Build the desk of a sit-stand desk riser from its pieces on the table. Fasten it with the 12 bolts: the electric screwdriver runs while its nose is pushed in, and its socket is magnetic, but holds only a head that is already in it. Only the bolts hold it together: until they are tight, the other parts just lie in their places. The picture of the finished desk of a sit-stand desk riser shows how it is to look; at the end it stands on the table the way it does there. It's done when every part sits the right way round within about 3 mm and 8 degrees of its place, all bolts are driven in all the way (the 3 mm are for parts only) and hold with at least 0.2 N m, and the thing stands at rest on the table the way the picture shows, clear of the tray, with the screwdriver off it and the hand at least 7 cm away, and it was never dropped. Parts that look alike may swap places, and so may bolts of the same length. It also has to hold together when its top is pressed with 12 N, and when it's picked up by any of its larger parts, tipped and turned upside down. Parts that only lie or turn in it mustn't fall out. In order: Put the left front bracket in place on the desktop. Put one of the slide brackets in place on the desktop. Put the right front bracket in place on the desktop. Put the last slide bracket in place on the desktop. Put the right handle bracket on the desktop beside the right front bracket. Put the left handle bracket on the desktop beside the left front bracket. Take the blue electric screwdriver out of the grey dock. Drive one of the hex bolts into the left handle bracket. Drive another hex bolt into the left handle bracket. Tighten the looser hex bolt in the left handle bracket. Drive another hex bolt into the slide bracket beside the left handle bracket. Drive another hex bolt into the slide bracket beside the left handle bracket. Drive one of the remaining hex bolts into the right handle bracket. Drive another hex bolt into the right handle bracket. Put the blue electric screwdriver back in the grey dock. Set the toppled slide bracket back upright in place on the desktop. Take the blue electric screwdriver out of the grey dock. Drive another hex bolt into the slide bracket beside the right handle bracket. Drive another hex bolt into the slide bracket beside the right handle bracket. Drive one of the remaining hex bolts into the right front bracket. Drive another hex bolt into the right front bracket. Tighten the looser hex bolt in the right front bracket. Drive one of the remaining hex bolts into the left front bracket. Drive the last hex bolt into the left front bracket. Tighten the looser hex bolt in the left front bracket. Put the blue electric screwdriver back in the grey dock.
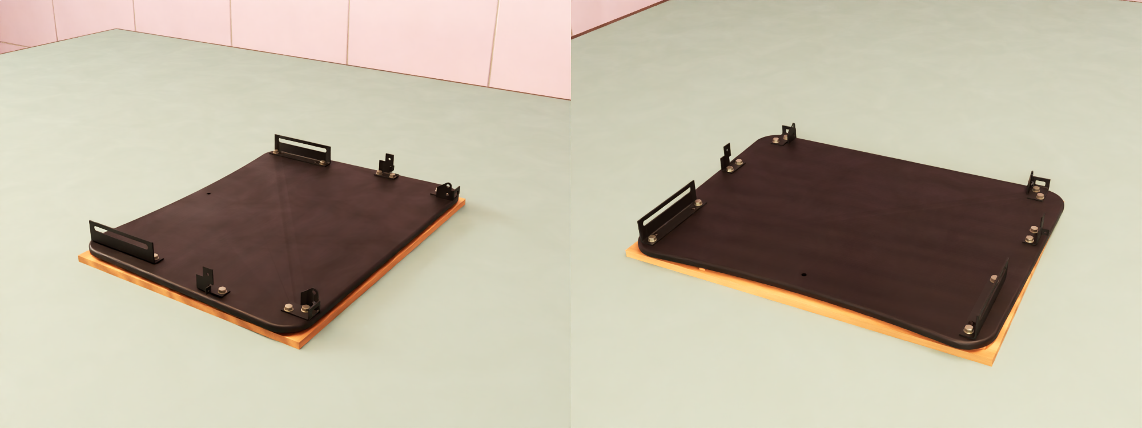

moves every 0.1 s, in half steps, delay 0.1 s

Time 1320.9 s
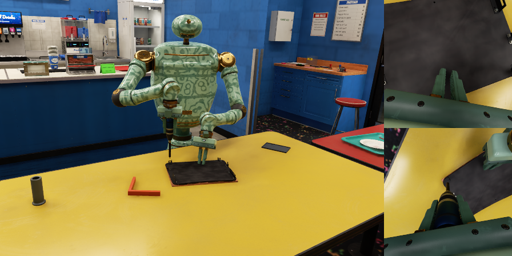C518 R479622611501600498599499484036e415587639 L519660609487590458404499530011e571611687

R501504498500500500500
R499506496
R499506496
R498506494
R499508496
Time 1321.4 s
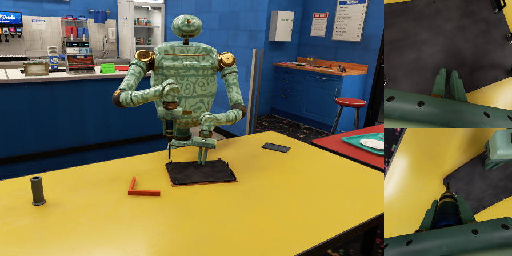C518 R479624610500600498599499484036e415588639 L519660609487590458404500530011e571611687

R499508498
R502508499
R502508501
R502506501
R502504501
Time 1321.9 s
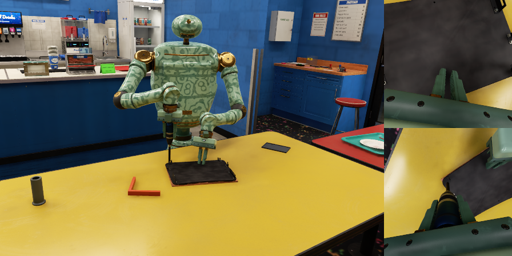C518 R479627610500600498599499484036e416590640 L519660609487590458404499530011e571611687

R500504500
R500504500
R501504502
R501502502
R500502500
